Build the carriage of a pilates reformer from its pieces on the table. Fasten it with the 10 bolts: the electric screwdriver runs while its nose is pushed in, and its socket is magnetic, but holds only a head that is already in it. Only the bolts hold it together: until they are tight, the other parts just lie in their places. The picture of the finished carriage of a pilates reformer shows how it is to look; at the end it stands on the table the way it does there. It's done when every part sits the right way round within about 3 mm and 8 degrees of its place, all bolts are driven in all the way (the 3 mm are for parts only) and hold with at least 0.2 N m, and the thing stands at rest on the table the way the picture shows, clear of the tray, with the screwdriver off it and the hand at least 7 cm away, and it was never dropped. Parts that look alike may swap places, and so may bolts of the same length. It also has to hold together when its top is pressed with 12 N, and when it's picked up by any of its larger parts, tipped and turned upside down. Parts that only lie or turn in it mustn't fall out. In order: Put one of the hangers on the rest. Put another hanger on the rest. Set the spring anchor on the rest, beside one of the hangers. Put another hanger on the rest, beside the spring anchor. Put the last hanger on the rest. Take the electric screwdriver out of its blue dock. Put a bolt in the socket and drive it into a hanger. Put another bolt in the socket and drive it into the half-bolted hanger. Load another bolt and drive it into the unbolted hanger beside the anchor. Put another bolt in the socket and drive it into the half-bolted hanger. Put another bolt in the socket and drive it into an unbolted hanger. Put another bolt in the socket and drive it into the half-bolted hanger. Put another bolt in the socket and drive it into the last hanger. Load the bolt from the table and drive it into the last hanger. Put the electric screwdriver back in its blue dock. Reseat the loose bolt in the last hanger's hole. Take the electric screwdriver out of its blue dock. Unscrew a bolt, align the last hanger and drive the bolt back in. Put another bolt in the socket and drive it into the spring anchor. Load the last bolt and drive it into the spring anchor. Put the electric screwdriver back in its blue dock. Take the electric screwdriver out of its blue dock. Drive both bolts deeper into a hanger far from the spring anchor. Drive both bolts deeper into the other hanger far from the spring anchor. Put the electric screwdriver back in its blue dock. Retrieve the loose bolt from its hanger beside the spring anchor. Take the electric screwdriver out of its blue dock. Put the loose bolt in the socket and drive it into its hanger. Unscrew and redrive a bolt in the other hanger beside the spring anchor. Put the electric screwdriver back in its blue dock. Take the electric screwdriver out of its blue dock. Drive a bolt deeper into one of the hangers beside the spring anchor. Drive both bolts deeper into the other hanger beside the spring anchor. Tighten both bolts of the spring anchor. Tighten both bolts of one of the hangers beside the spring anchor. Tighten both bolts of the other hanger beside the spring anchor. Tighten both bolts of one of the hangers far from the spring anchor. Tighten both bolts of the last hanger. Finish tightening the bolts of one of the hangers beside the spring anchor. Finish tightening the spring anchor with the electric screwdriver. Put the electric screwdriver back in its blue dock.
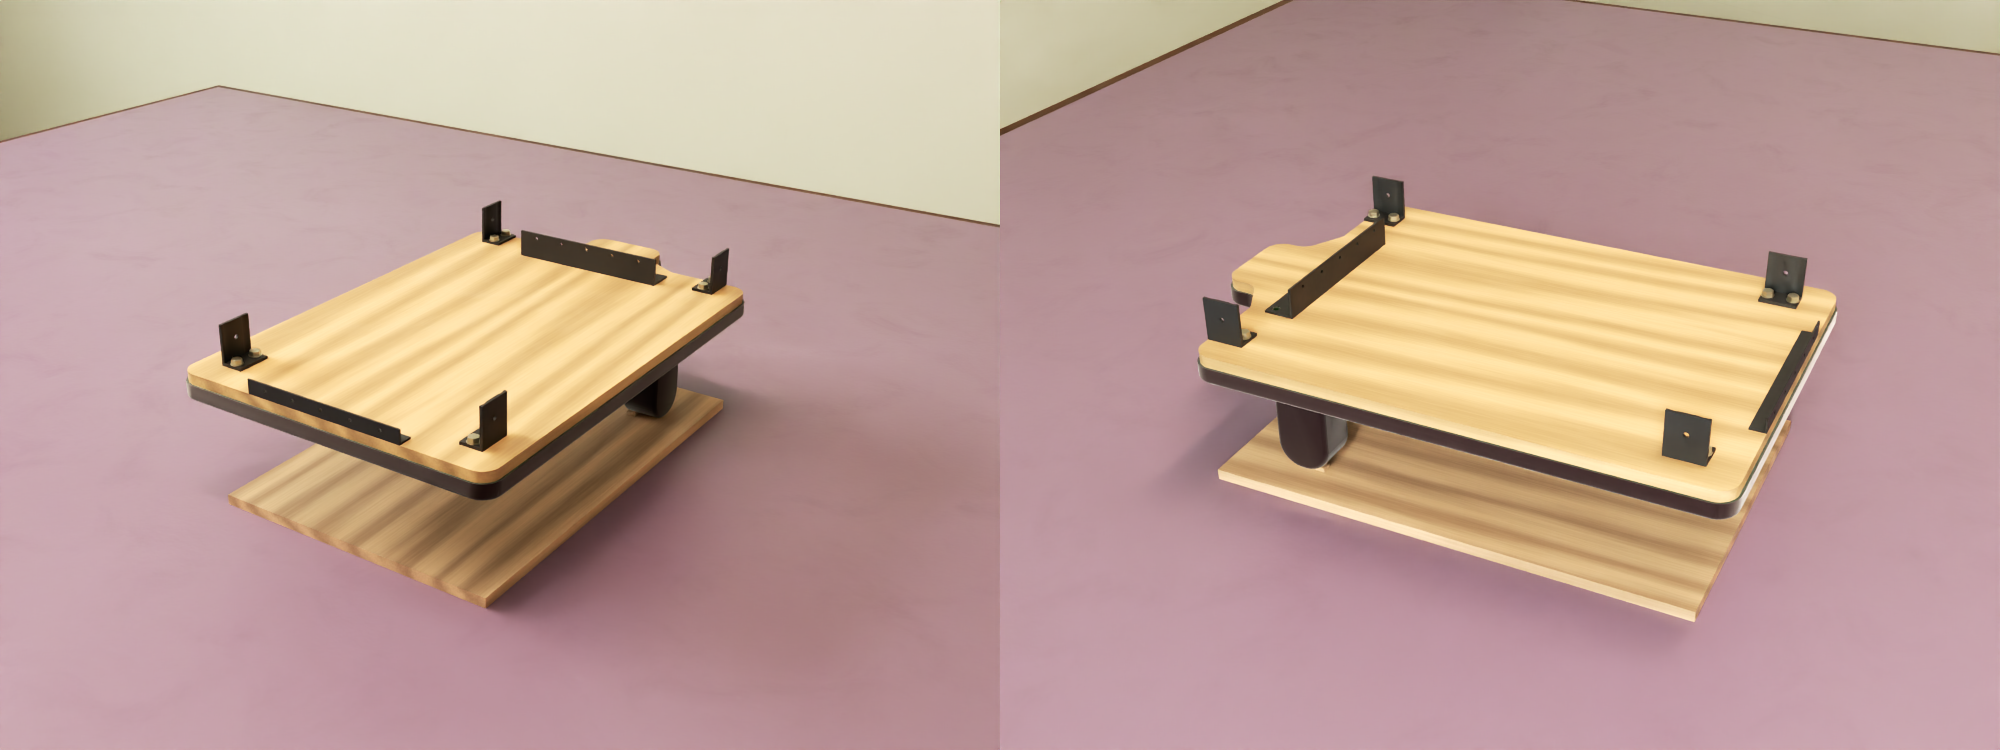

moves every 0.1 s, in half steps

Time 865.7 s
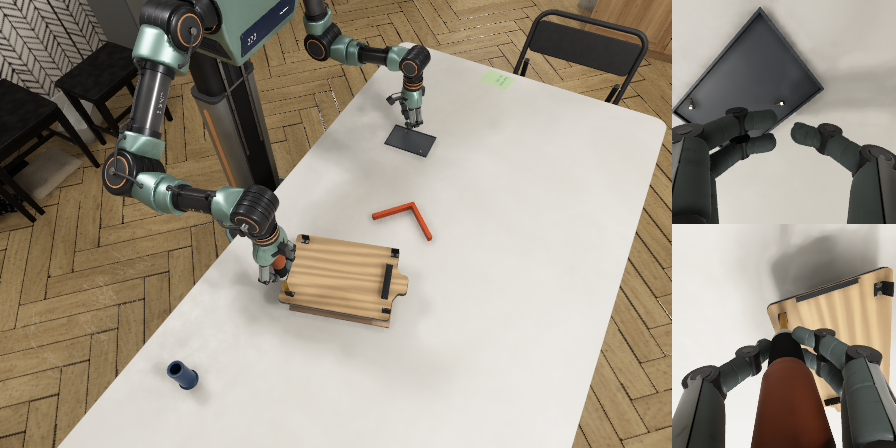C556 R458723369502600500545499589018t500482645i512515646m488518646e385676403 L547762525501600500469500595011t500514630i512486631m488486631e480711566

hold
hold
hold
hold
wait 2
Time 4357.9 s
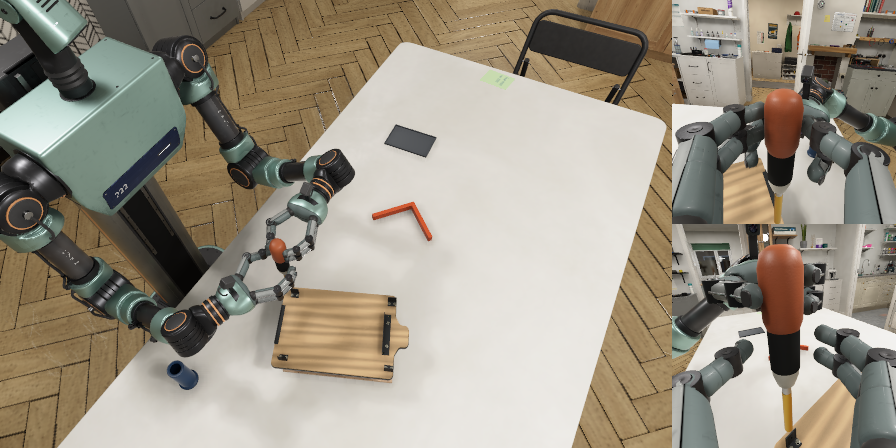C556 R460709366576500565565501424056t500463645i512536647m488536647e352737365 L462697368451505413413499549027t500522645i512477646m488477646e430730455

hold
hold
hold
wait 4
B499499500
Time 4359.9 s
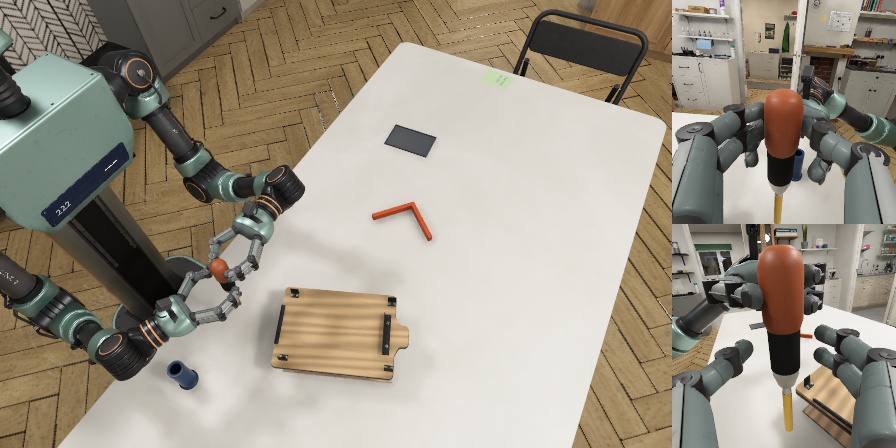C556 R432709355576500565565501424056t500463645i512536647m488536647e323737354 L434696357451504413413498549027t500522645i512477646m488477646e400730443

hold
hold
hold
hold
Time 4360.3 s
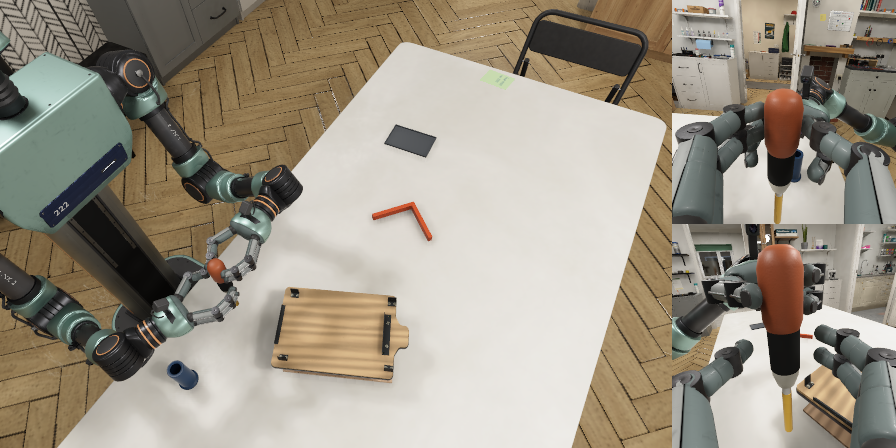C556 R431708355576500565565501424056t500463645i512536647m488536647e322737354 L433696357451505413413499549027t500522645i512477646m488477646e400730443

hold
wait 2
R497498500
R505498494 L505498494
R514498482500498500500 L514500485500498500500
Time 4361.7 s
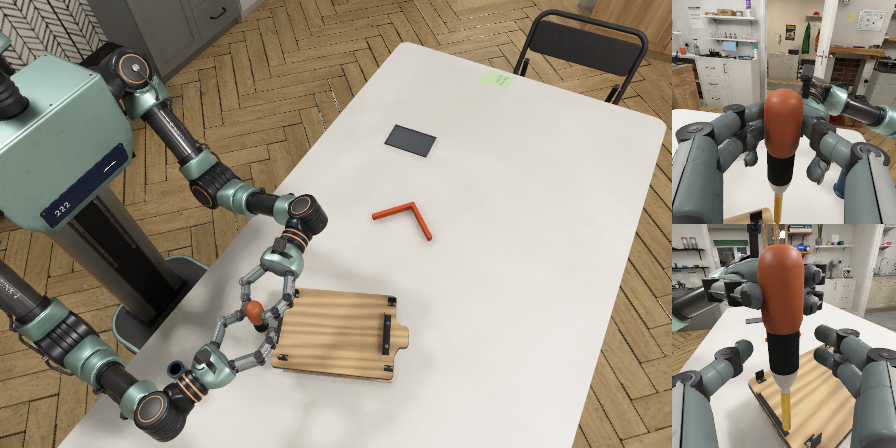C556 R453712332567501574574499433056t500463645i512536647m488536647e347724331 L454700334462505408408499538027t500522645i512477646m488477646e412719430

R521510477 L522508479
R510506490 L510504490
R503502498500500500500 L500500497500498500500
R500498500 L498498501
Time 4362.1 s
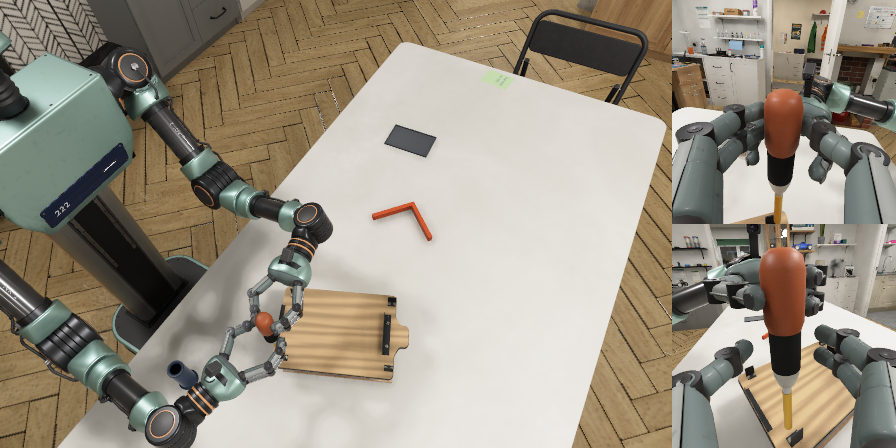C556 R456714329566501575575499434056t500463645i512536647m488536647e351720328 L458702331464505407407500536027t500522645i512477646m488477646e413717428

hold
hold
hold
hold
hold
hold
hold
hold
hold
hold
hold
hold
hold
hold
Lm500528488
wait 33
Rt500501500i500499500m500499500
R498500501t500505500i500495500m500495500 L498498501
R498504501502500499500 L497500500
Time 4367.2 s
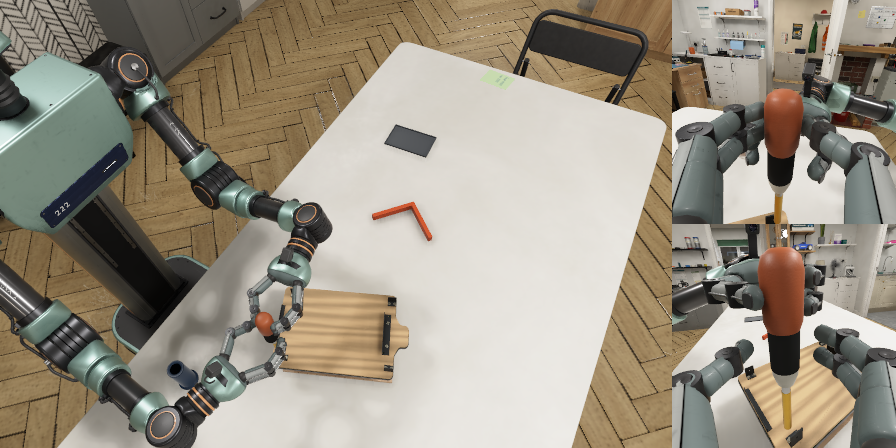C556 R456714328566501575575499434054t500464645i512535647m488535647e351720328 L458702331465505407406500535027t500522645i512477646m488477646e413717428

R498512501t500505500i500495500m500495500 L497506500
R498518501503500498500t500504499i500497499m500497499 L497514500
R497516502t500513497i500490498m500490498 L498518501
R498512504t500525492i500481495m500481495 L497514502
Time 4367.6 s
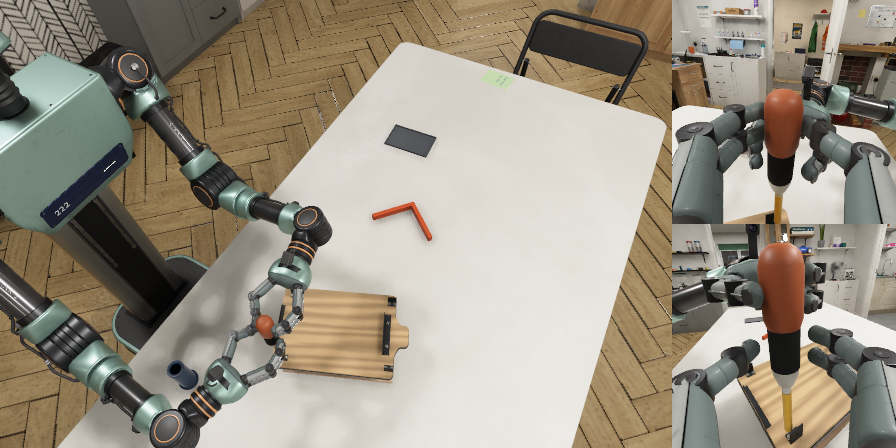C556 R456718328566499575575499434040t500471644i512528646m488529646e351720329 L458705330465505407406500535027t500522645i512477646m488477646e413717428

R498506504t500533486i500473491m500473491
R497502502t500527488i500476492m500477492
Rt500526488i500476492m500477492 L497496502
Rt500527488
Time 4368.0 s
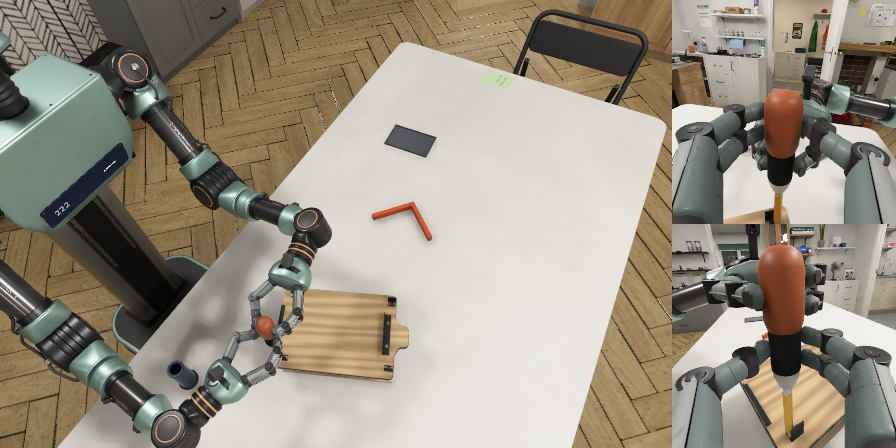C556 R456719328566499575575499434023t500481643i512521645m488521645e351720329 L457707330465505407406500535027t500522645i512477646m488477646e413718429

Rt500527487i500476491 L498496501
Rm500477491
hold
hold
hold
hold
hold
hold
hold
hold
hold
hold
hold
hold
hold
hold
hold
hold
hold
hold
hold
Ri500476490
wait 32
R498498501 L497496500
R497500500 L498498497
L497498500
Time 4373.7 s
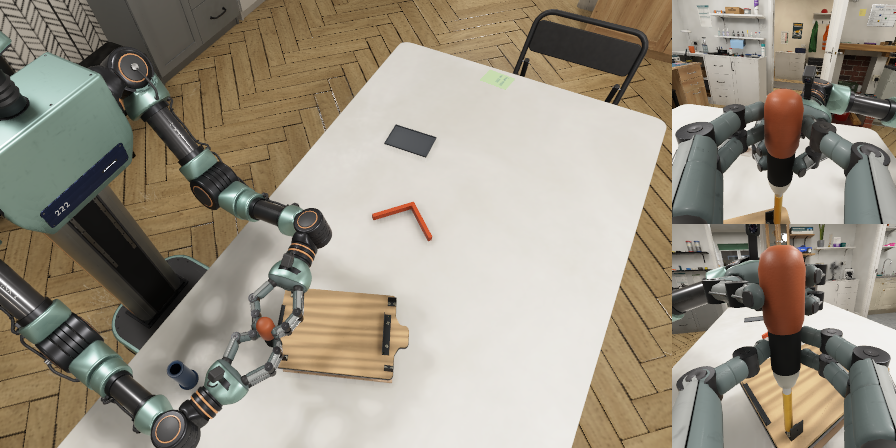C556 R456719328566499575575500434023t500481643i512521645m488521645e351720329 L457707330465505407406500535027t500522645i512477646m488477646e413717428

R498500501 L498500501
R500502503 L497500502
R498504504 L497502502
R498504504 L497502502
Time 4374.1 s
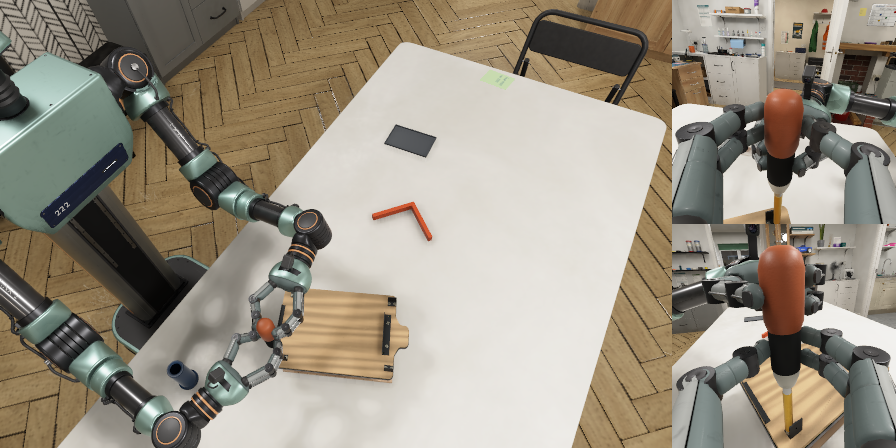C556 R456720328566499575575499434023t500481643i512521645m488521645e351720328 L457708330465505406406500535027t500522645i512477646m488477646e412718429

hold
R498502501 L498500501
R498502501 L498500501
R500504503 L498500501
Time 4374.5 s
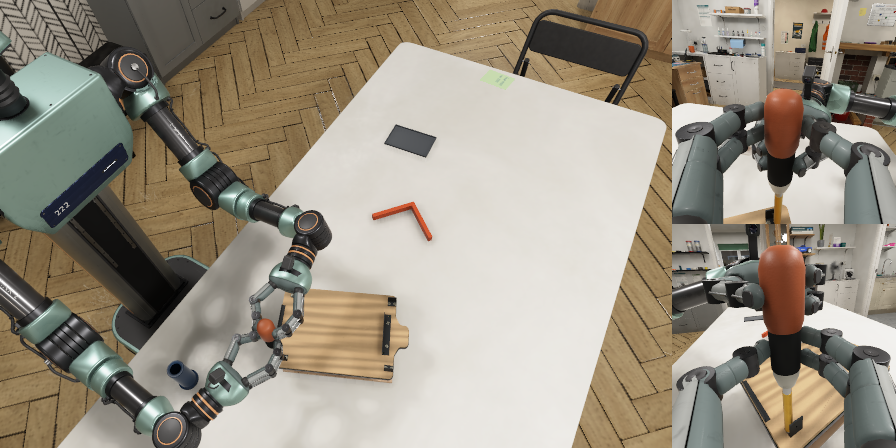C556 R456721328566499575575499434023t500481643i512521645m488521645e351720328 L457708330465505407406500535027t500522645i512477646m488477646e412718429

R498506504 L498502501
R498510504 L498506501
R498512501 L498508501
R498514501 L500510503
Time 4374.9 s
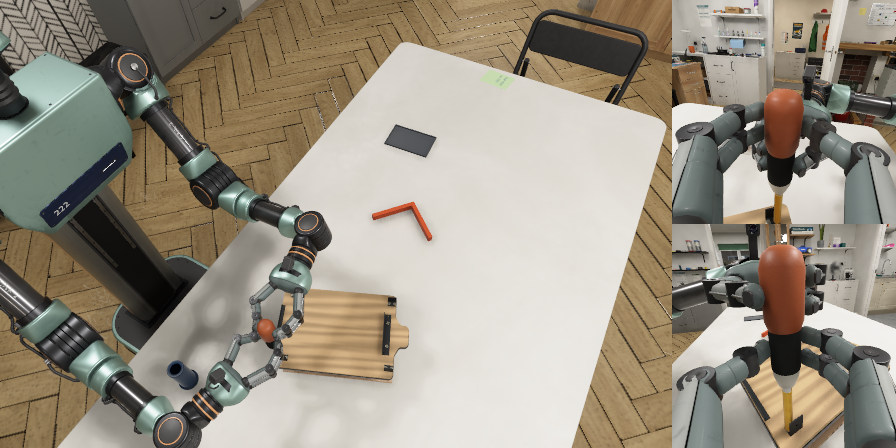C556 R456721328566498575575499434023t500481643i512521645m488521645e351720329 L457709330465505407406500535027t500522645i512477646m488477646e412718429

R498514501 L500510503
L498504501
R497504502 L498500501
R498500501 L500496500
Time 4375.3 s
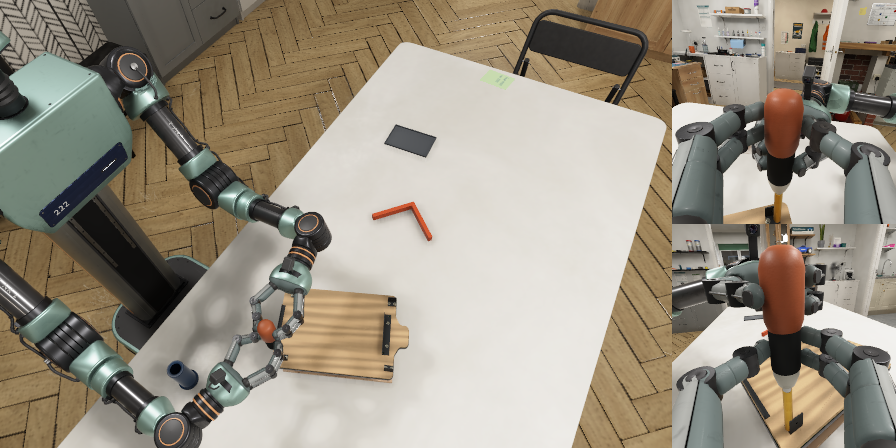C556 R456722328566498575575499434023t500481643i512521645m488521645e351720329 L457710330465505406406500535027t500522645i512477646m488477646e412718429

R500498503 L500494500
R500496503t500526487 L497492500
L496492501m500527489
hold
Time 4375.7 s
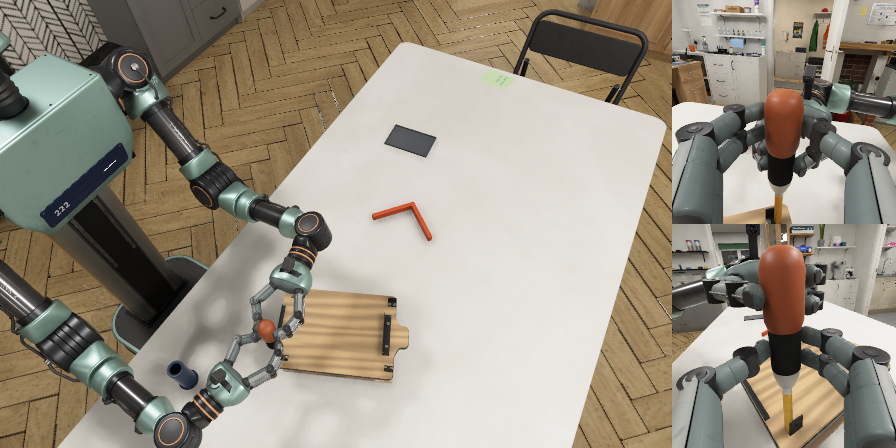C556 R456722328566499575575499434023t500481643i512521646m488521645e351720329 L457710330465505406406500535027t500522645i512477646m488477646e412718429

R500496503
hold
hold
hold
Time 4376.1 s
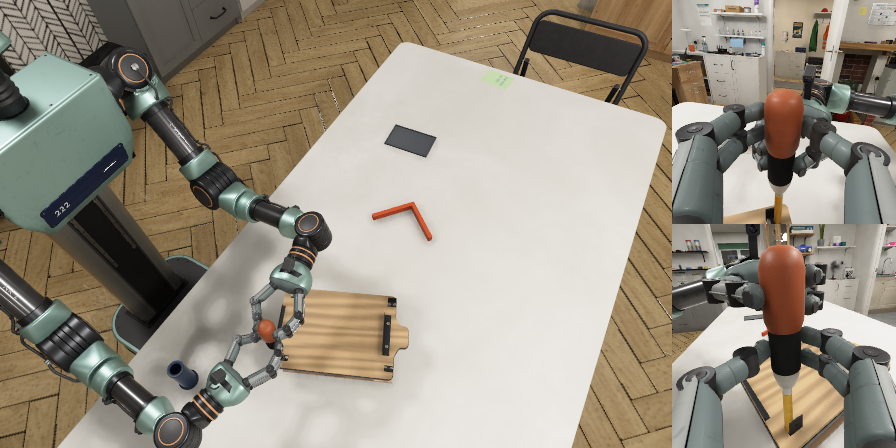C556 R456722328566499575575500434023t500481643i512521646m488521645e351720329 L458710330465505407406500535027t500522645i512477646m488477646e412718429

hold
hold
hold
R500498503500498500500t500516493i500485494m500485495 L498494501500498500500
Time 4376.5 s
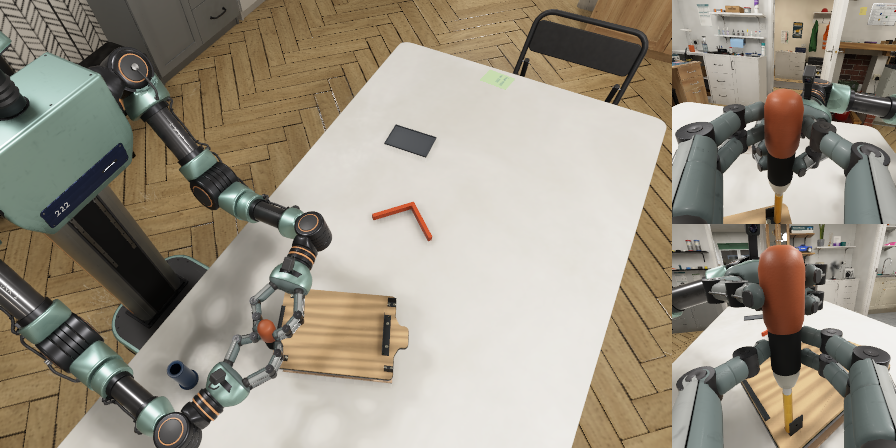C556 R456722328566499575575500434023t500481643i512521646m488521645e351720329 L457710330465505407406500535027t500522645i512477646m488477646e412718429

R500498503500492500500t500503499i500497499m500497499 L497494502500492500500
R500496503500488500500t500499500i500501500m500501500 L497492502500488500500
Rt500498500i500502500m500503500
Rt500497500i500503500m500503500 L497492502
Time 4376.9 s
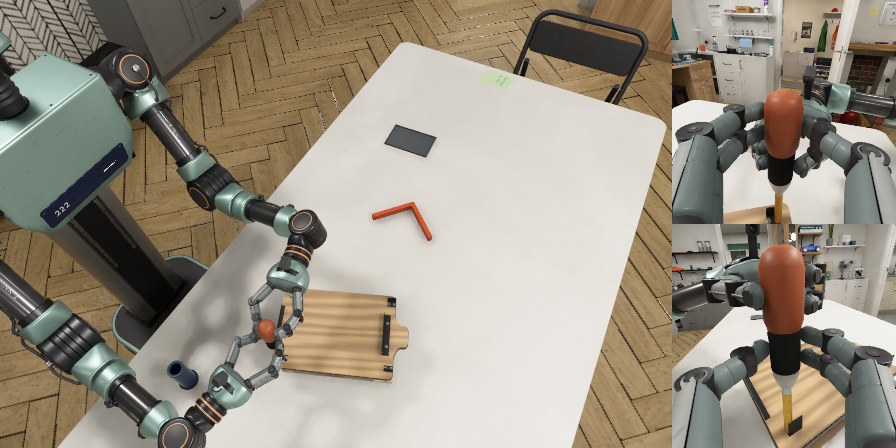C556 R456722328562499578578500438027t500479643i512523646m488522646e354717327 L457709330470505405404499530027t500522645i512477646m488477646e409720429

R498496504t500495500i500506500m500506500
R498494504t500493502i500506501m500506501 L497494502
R500492503t500494502 L498496504
R500494503t500495502
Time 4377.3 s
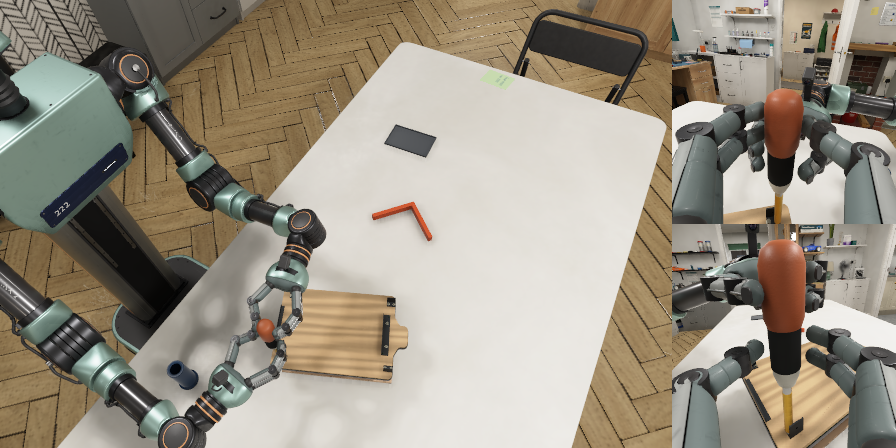C556 R456721328562499579579500438039t500472645i512528646m488528646e354717327 L457708330470505405405500530027t500522645i512477646m488477646e409720429

R498494501 L500496503
R497494502i500501500m500501500 L498494501
R497492502 L497492502
R497492502 L497490502497502500500
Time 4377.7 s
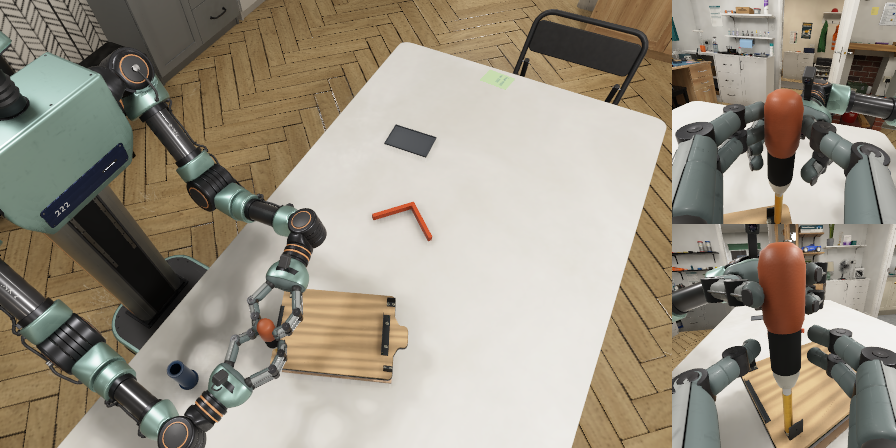C556 R456720328562499579579500438043t500470645i512529647m488529647e354717327 L457708330470505405405500530027t500522645i512477646m488477646e409720429

R498492501500504500500 L500492503497504500500
R500492503500506500500 L500492503500506500500
R498492504500508500500 L500490503500508500500
R495490504500508500500 L498490501500508500500
